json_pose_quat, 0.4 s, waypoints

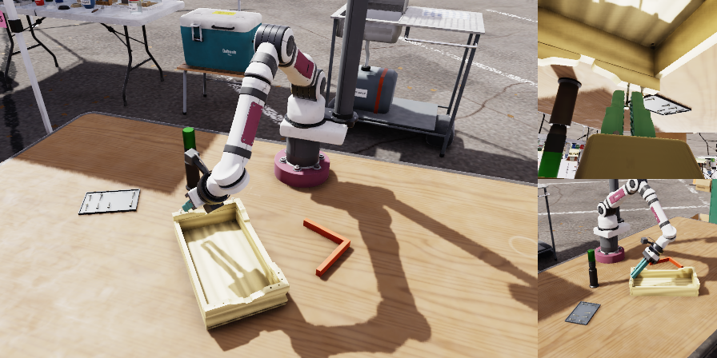R 362 -195 86, -36 -60 -71, 87 -50 -2, 6. Camera 1044 201 688, -79 -23 -56, -29 96 2
{"arm": {"position": [0.362, -0.195, 0.086], "rotation": [0.184, 0.799, 0.467, -0.332], "gripper": 0.006}}

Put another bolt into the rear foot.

{"arm": {"position": [0.362, -0.195, 0.085], "gripper": 0.004}}
